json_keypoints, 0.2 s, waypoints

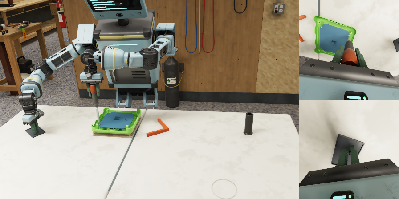R 486 -486 15, 0 0 -100, 99 -11 0, 11. L 446 -110 236, 2 1 -100, 1 -100 -1, 35. Base. Camera 1838 442 868, -89 -16 -42, -15 99 -7
{"right": {"points": [485.6, -485.9, 135.0, 470.1, -484.4, 15.0, 501.1, -487.9, 15.0]}, "left": {"points": [444.2, -111.8, 355.7, 446.3, -137.8, 235.4, 446.0, -83.1, 236.0]}, "base": [0.0, 0.0, 0.000]}

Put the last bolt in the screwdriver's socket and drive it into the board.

{"right": {"points": [483.7, -490.6, 154.2, 467.9, -487.6, 34.1, 501.5, -493.9, 34.4]}, "left": {"points": [444.1, -111.1, 356.0, 446.3, -120.7, 236.0, 446.2, -100.3, 236.1]}, "base": [-0.5, -0.1, 0.000]}
